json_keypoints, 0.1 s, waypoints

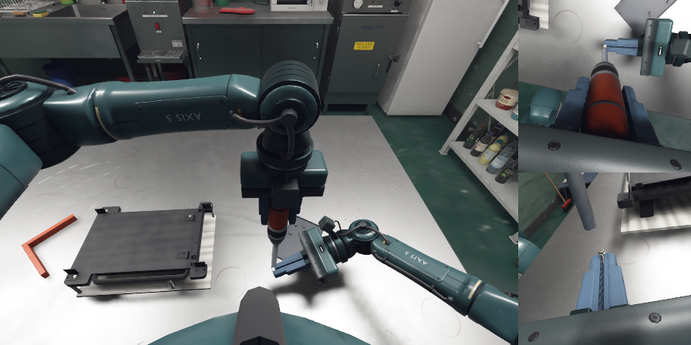R 362 -42 833, -25 93 -26, 97 26 0, 2. L 356 -31 1046, 0 0 -100, 3 -100 0, 34. Base. Head 0 44. Camera 112 0 1380, 72 0 -69, 0 -100 0
{"right": {"points": [392.1, -153.9, 865.0, 351.4, -44.9, 833.5, 372.7, -39.2, 833.5]}, "left": {"points": [355.5, -30.9, 1166.3, 356.8, -58.0, 1046.3, 355.1, -3.9, 1046.3]}, "base": [0.0, 0.0, 0.000], "head": [0.001, 0.767]}

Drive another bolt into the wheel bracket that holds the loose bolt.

{"right": {"points": [392.8, -153.9, 865.2, 350.6, -45.6, 833.3, 374.0, -39.1, 833.3]}, "left": {"points": [356.7, -31.3, 1153.6, 357.7, -53.2, 1033.6, 356.4, -9.1, 1033.6]}, "base": [0.0, -0.6, 0.000], "head": [0.003, 0.761]}
